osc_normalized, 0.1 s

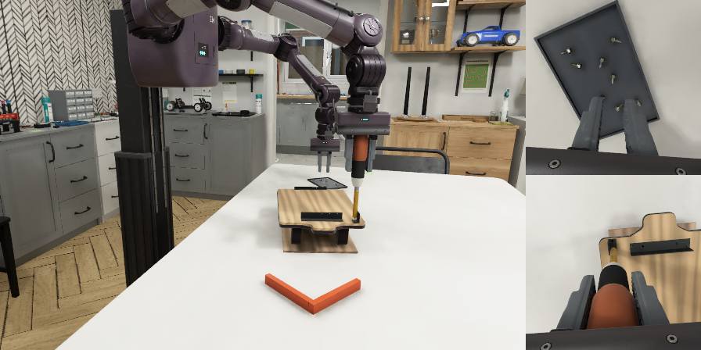R 612 -252 206, 0 -1 -100, -96 -26 0, 35. L 467 325 58, 0 0 -100, -99 -15 0, 20. Base. Camera 633 -1108 395, -27 93 -25, 96 28 1

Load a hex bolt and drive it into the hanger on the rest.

[-0.002, 0.000, -0.001, 0.000, 0.000, 0.000, 0.99, 0.000, 0.000, 0.000, 0.000, 0.000, 0.000, 0.64, 0.000, 0.000, 0.000]
